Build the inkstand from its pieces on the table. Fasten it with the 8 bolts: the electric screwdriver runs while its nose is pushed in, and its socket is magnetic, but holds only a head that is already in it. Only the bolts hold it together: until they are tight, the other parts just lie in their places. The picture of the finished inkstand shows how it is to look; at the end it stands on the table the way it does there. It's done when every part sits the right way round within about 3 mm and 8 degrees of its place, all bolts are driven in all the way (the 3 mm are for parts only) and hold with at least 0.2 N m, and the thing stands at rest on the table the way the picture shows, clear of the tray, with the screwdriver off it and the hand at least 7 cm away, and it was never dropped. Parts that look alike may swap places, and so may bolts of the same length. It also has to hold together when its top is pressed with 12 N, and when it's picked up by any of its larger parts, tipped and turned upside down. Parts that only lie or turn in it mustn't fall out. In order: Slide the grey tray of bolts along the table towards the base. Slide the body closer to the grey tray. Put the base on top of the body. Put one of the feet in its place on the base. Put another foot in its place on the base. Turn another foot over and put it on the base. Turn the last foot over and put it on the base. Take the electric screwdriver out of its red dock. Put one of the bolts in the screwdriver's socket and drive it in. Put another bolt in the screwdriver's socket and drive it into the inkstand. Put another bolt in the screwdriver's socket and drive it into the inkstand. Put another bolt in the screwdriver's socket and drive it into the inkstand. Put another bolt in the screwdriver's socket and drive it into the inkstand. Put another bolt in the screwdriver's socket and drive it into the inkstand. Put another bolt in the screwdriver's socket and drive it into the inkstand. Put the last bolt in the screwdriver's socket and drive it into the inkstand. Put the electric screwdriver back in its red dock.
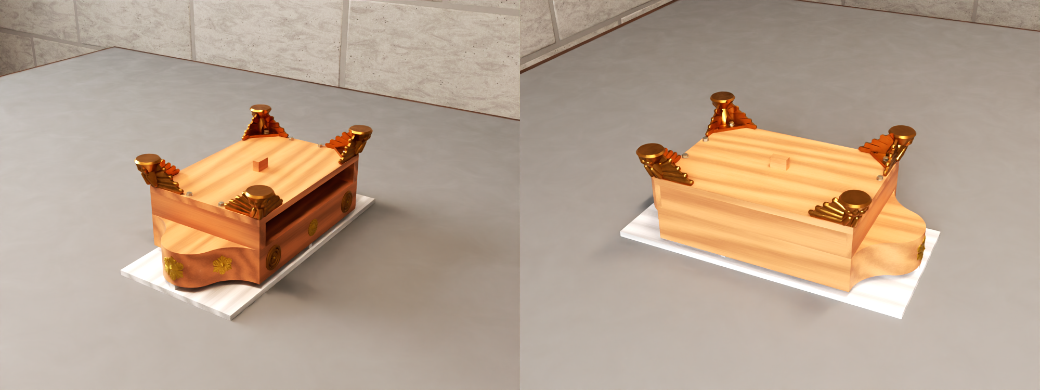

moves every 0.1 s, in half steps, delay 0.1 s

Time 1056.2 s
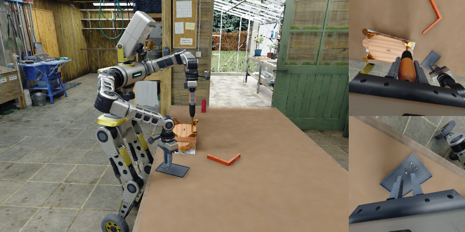C519 R492651513500600500441500581021e427568502 L525591572503600492493492401034e514534648

hold
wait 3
L500502498
L502506496
L502506498
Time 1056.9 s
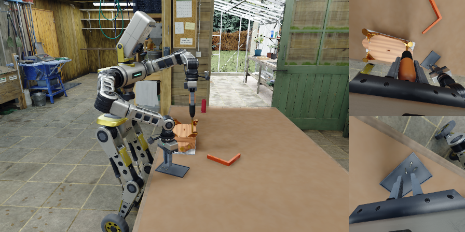C519 R492651513500600500441500581021e427568502 L525592572503600492493492401034e514534648

L500502500
L500502500
L500502500
L500502500
